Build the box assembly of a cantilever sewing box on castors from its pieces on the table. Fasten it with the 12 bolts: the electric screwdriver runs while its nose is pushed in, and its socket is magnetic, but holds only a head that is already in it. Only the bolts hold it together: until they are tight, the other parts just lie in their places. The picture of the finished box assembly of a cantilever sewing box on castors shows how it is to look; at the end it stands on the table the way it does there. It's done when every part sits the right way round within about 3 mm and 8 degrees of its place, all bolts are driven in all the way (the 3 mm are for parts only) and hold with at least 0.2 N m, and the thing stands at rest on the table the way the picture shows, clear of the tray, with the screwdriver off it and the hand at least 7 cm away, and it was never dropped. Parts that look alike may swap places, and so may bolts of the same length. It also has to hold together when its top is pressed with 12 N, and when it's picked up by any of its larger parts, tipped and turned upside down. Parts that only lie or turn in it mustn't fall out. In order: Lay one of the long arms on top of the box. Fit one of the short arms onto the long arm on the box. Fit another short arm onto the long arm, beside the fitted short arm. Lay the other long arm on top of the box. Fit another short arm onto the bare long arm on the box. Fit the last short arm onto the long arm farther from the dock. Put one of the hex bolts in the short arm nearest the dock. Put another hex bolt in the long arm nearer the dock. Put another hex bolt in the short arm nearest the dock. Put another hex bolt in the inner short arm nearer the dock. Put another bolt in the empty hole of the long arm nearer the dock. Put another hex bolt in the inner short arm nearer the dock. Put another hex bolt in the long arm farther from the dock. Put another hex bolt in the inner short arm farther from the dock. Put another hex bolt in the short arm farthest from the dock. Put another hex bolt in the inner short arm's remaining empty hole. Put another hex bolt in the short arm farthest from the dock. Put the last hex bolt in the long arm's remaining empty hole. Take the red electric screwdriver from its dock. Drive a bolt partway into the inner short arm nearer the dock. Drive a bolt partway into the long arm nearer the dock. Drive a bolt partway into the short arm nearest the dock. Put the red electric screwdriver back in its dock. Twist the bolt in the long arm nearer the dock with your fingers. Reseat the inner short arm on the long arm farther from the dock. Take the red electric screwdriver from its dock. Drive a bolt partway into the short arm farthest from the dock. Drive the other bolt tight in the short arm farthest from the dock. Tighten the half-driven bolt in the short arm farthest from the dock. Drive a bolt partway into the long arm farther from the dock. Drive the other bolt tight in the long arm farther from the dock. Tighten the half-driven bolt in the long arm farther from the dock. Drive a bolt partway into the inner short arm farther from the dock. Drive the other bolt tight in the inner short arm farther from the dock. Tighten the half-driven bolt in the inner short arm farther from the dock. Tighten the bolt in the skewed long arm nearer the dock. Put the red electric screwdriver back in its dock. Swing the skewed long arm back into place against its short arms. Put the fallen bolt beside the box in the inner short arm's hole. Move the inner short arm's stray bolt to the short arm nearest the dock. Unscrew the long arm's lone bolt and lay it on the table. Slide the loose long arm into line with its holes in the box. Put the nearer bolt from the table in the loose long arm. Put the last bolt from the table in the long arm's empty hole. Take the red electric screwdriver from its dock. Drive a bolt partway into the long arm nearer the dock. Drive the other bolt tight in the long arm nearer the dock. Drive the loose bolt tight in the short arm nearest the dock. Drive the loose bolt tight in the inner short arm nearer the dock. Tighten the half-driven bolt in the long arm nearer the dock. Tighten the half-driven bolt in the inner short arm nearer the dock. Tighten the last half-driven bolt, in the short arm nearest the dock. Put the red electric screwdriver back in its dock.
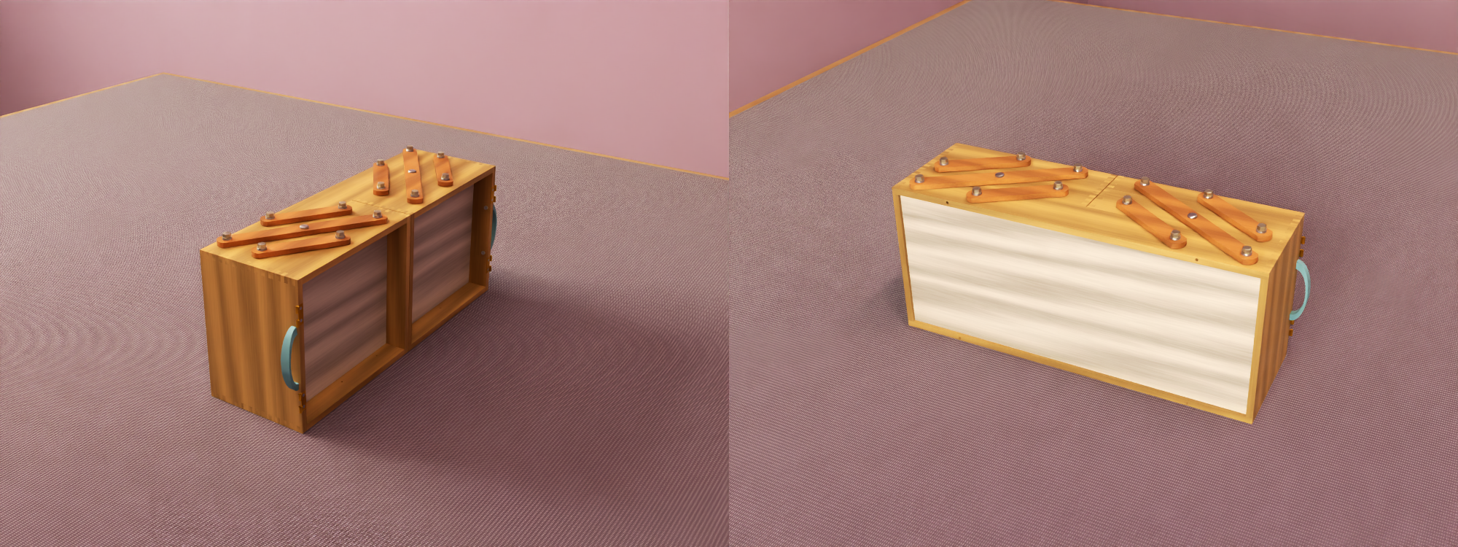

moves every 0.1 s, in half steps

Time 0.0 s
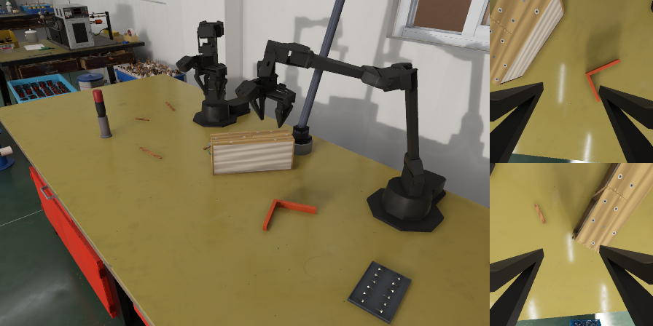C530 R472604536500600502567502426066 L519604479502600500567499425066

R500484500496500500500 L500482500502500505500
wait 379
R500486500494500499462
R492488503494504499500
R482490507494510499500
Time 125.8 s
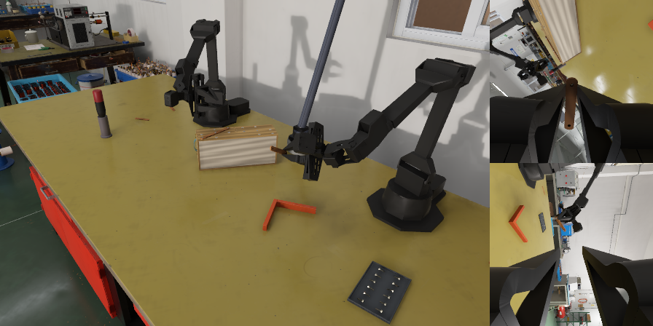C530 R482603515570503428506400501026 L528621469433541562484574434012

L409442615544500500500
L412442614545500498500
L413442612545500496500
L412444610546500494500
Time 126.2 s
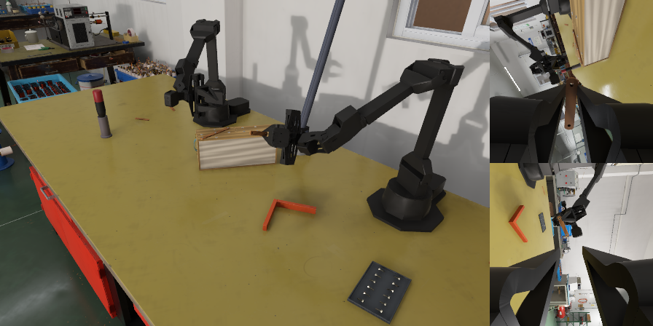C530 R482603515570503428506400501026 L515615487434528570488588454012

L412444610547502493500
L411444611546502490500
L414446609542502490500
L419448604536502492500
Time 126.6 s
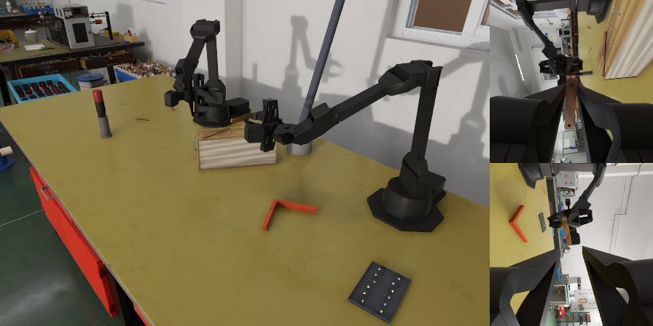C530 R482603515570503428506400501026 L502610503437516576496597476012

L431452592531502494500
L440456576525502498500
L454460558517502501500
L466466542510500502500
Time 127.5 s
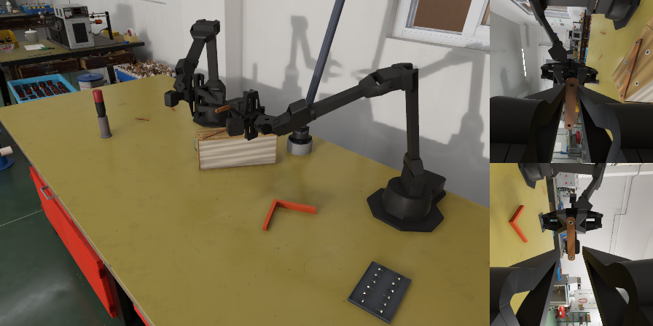C530 R482603515570503428506400501026 L492606517438509578500599489012

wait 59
R506476501
R511478496494498499500
R516478488495496498500
R522480479495494496500
R528480471496492494500
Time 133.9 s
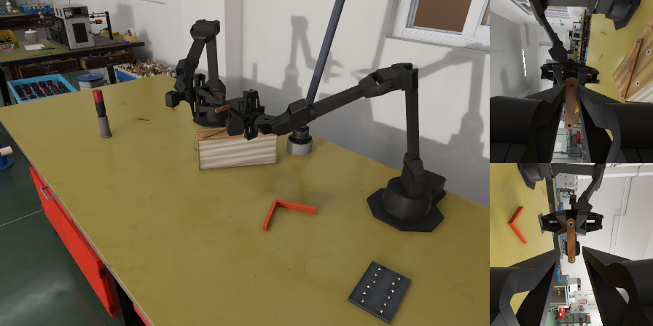C530 R483603514570503429506400502026 L491606517438509578500599489012

R532480468497492492500
R534478469497492492500
R532478473
R525476478
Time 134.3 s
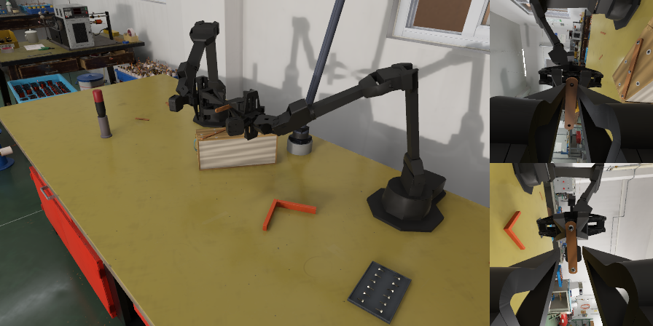C530 R487603510573501432502400500026 L491606517438509578500599489012

R516476483
R512478488
hold
R505478494496498498500
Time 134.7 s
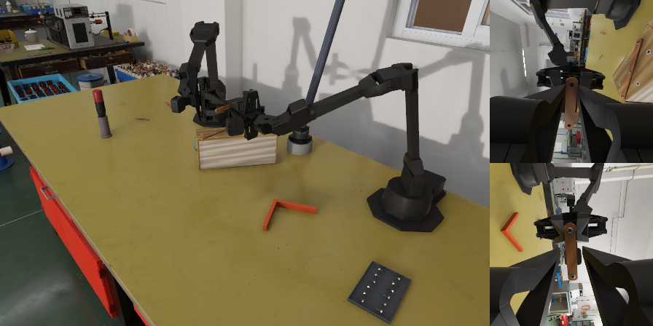C530 R489603508573501432501400500026 L491606517438509578500599489012

R504478495
hold
hold
R503478497494498499483
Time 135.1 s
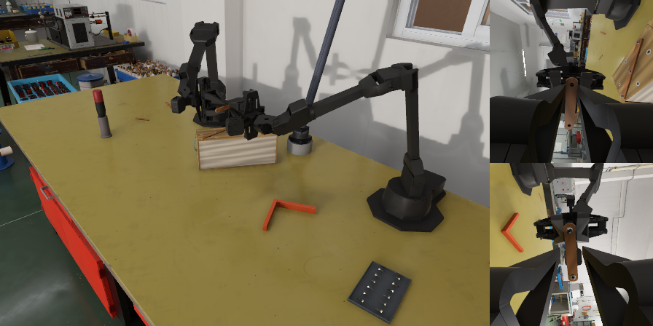C530 R489603508573501432501400500026 L491606517438509578500599489012

hold
hold
hold
hold
R503478497494500499496
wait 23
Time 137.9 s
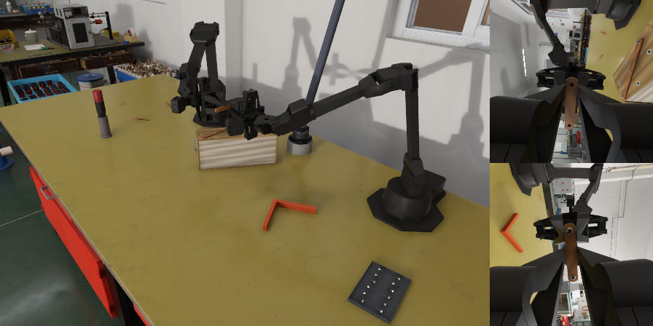C530 R489603508574501432501400500012 L491606517438509578500599489012

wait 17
L499476506502500505515
R504478500 L499476506502500505514
R504478502 L502476501
R500478504496498500500 L510472493501502507500
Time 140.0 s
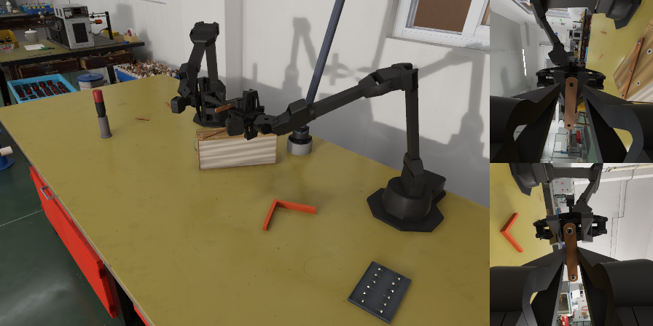C530 R489603508573500432501400500012 L491606517437509578500599489026

R495482511497494501500 L519472478500500509500
R489488515502486505500 L529476458496498509500
R481496518510478511500 L536476433493494510500
R475504517520470520500 L541480413488492508500
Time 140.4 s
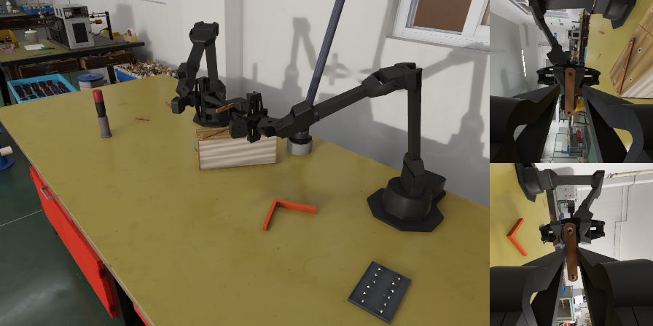C530 R489604510578504437503400496012 L494607513437510577500599487026

R476514520529462528500 L542490396484490506505
R479522523538454539500 L541496383478486505500
R482526525544452548500 L541502374473484506497
R482530525547456556500 L541506369470482504500
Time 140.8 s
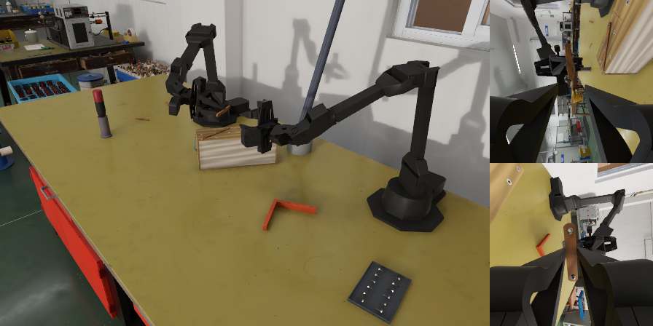C530 R487608513587525457518404480012 L500610498433517573501598478031

R480530524548466565500 L542512367469482501500
R485528524547474571500 L543516368470482500500
R490526522542484578500 L550518369470482498500
R490522522538494582500 L556520374470482498500
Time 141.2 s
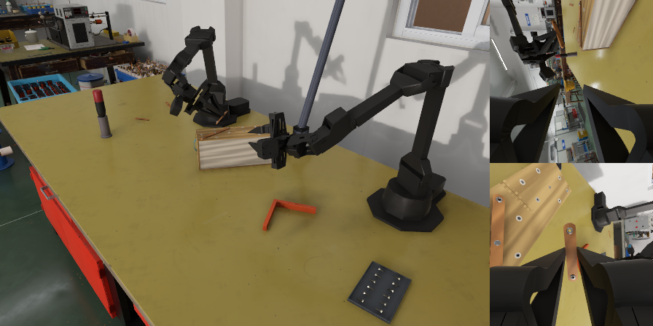C530 R483616518577562486553426459012 L506615478427530562506593463028

R485516519531504584500 L563518379469482495500
R481510518521514586500 L567520383471482491500
R480506515513522584500 L572520388472482490500
R482502512503524578500 L578520388474482489500
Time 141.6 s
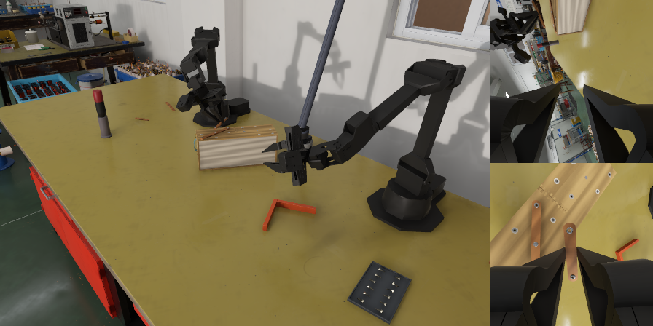C530 R480624522535593502577472443012 L517622457424544548517584449028

R485492509493524569500 L583520388474482489500
R489490506490520557500 L586520391475482487500
R490496507490516542500 L588522397476482485500
R495494502490510526500 L594524402477484483500
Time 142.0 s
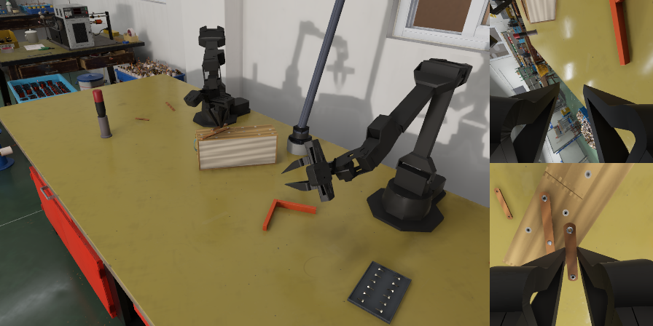C530 R478627523502600501574499433012 L530628439425556534530575441028

R497490501 L599524406479484484500
L602524408480484482500
L605522411480484480500
R502474501493500501500 L607522418478484479500
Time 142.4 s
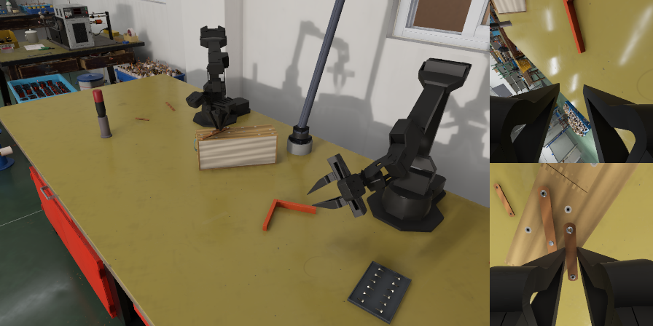C530 R477629523496600500573503432012 L544633426428566522541566437028

L609520422479486478500
L614522426482486477500
L619522428485486476500
L624520433485484476500
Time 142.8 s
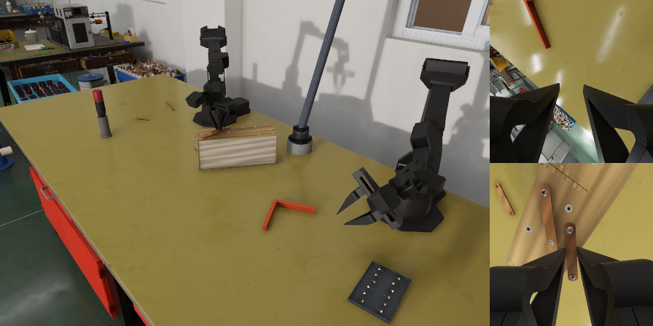C530 R477629523496600500573503431012 L561638414437577511555554436028

L624518437487484475500
L626516442487484475500
L626516449490484474500
L629514452491484472500
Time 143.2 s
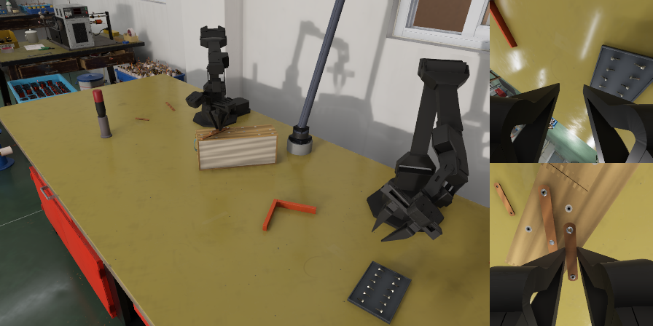C530 R477629523496600500573503431012 L583643403450586500569540439028

L630512455491484472500
L632508458492484470500
L633508461493484471500
L636506469496484470500
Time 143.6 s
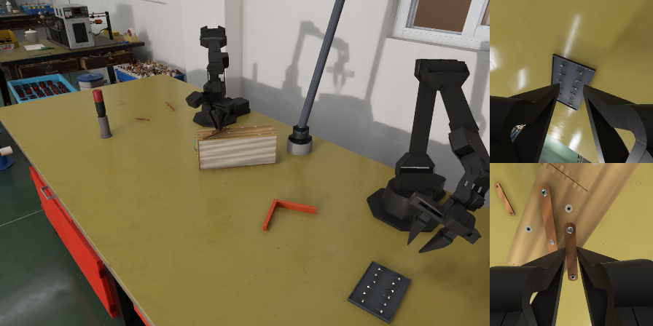C530 R477629523496600500573503431012 L604646398465593494579527445028

L641508478498484471500
L643508483499482469500
L643508489500482470500
L642506495501482468500
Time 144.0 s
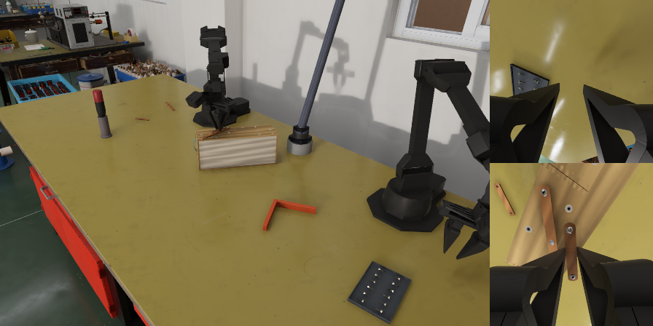C530 R477629523496600500573503431012 L626649397481598493587514453028

L639506503503480469500
L637506511506480468500
L629510516507482470500
L614516520507484475500
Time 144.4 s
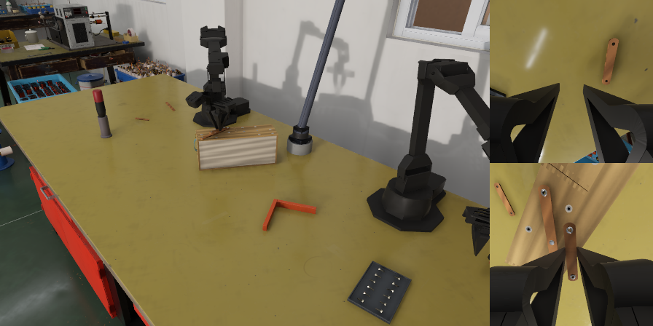C530 R477629523496600500573503431012 L646652399498600497593501463028

L597522519507486479500
L573526513505490485500
L551526508503494488500
L530522500
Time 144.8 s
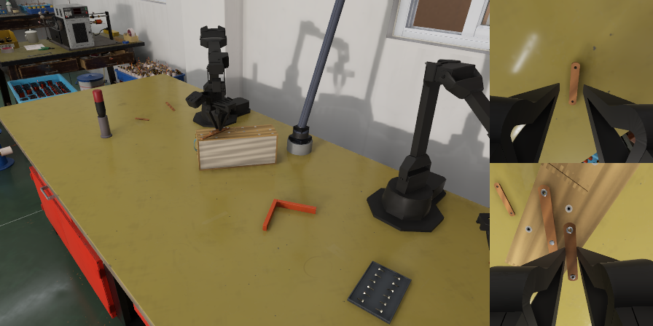C530 R477629523496600500573503431012 L659656403507600501594494468028

L515518500
hold
hold
hold
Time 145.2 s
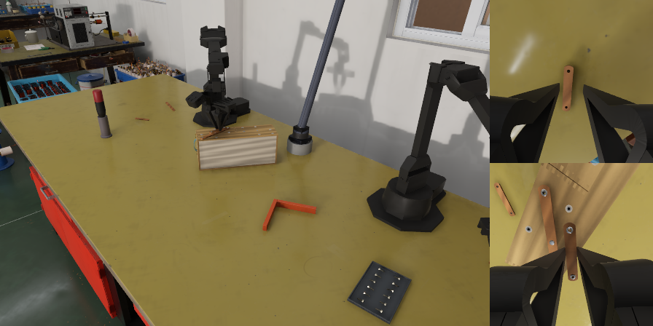C530 R477629523496600500573503432012 L660659403508600501594493468028

hold
hold
hold
hold
hold
hold
hold
hold
hold
hold
hold
hold
hold
L504498500
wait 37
R506474501 L504500502
R510476502492500499500 L503506503500500500500
R515480507493500497500 L501514507500502500500
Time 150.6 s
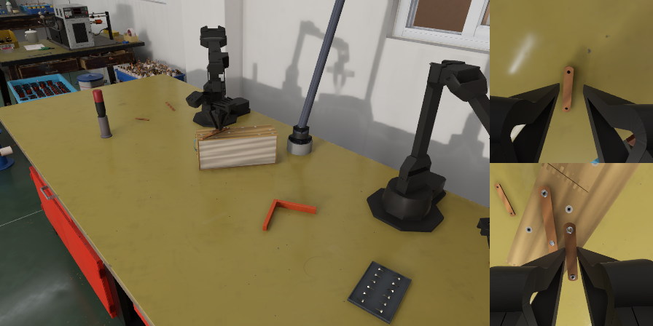C530 R477629524496600500573503431012 L660659403508600502594493468028

R519484511494500495500 L500520511
R524486515 L500522511500504500500
R524490515494500495500 L500522509
R523492512494500495500 L502518505
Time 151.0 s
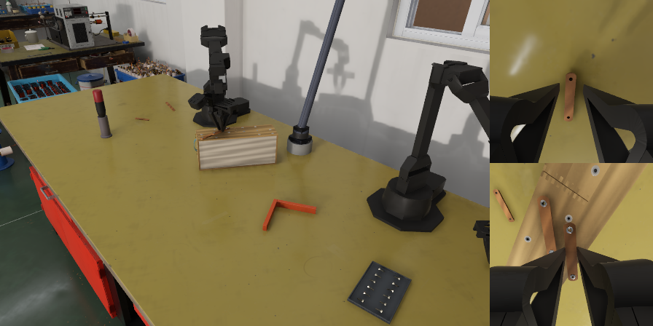C530 R479631526498600501573502431012 L660663404508600502594493466028

R519492511 L503514503
R512490508
R509484504 L504502500500500500481
R508480501 L504500500
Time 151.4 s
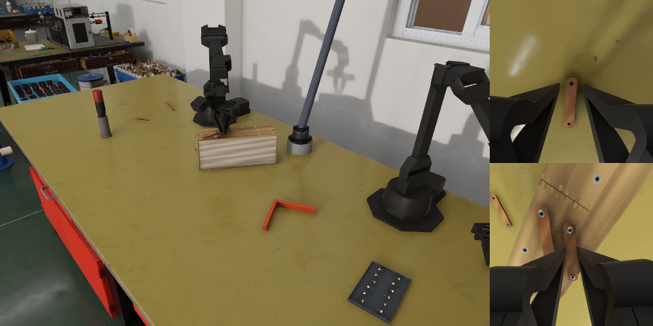C530 R481634527499600501573502431012 L659665405508600502594494466028

R506478501
hold
hold
hold
L505496498499500497496
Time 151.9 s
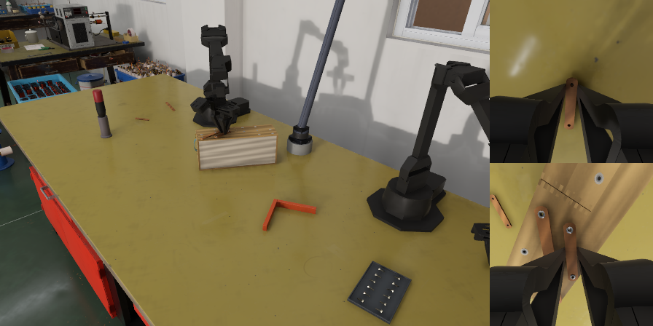C530 R481635527499600501572502431012 L659665405507600503594494466012

hold
hold
hold
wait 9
R507472499494500499514
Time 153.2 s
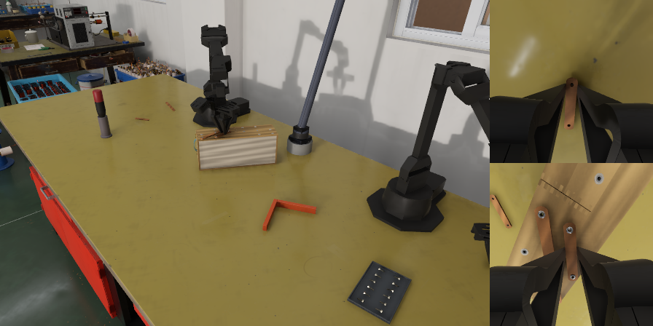C530 R481635527499600501573502431012 L660665405508600503594494465012

R507472499494500499506 L504488495
L506478492496500498500
R506468496492500499500 L501464487495502498500
R506462492490500498500 L492450479491504500500
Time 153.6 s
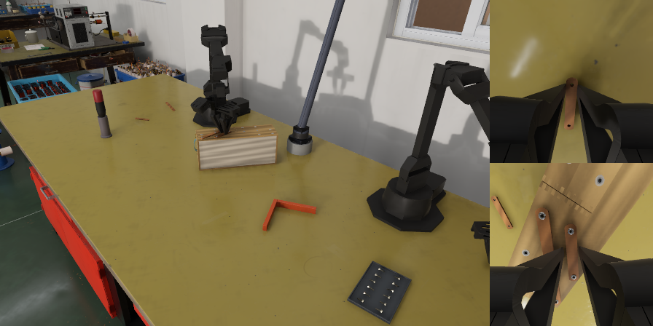C530 R481635528499600502572502431018 L659664406507600504594494465012

R502454490488498497500 L472442474488506503500
R500444489489498495500 L448440470488508508500
R499432488488494488500 L421444467487510514500
R496424489490492478508 L398450463485512519500
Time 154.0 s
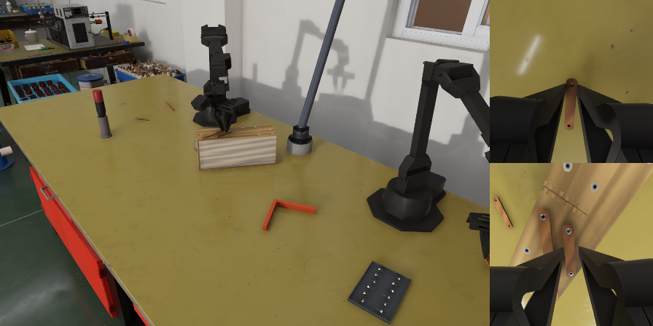C530 R482632527502600502574500433018 L650657403501600500593499462012

R491418490489488465500 L380456464485514524500
R491414491489484451500 L372460467484514526500
R492412492485480436500 L365462475487514529500
R497412492479480425500 L362464480489514530500
